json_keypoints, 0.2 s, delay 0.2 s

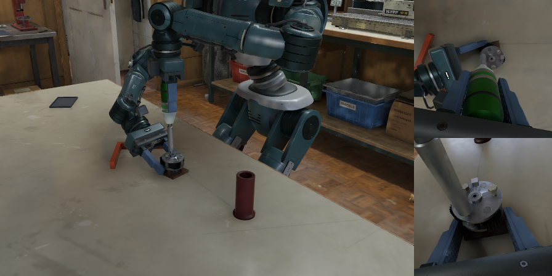R 451 187 15, -18 85 -50, 98 20 0, 55. L 442 182 177, -1 0 -100, 26 97 -1, 37. Base. Camera 926 1011 499, -54 -75 -40, -81 58 0
{"right": {"points": [473.0, 84.9, 75.3, 414.6, 178.9, 15.6, 488.1, 194.3, 15.3]}, "left": {"points": [443.8, 182.4, 296.8, 449.9, 209.6, 176.6, 435.0, 154.5, 177.0]}, "base": [0.0, 0.0, 0.000]}

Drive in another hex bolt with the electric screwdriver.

{"right": {"points": [472.6, 85.0, 75.6, 418.9, 179.8, 15.6, 483.1, 193.3, 15.4]}, "left": {"points": [443.8, 183.2, 290.4, 448.1, 205.5, 170.3, 435.7, 159.9, 170.6]}}
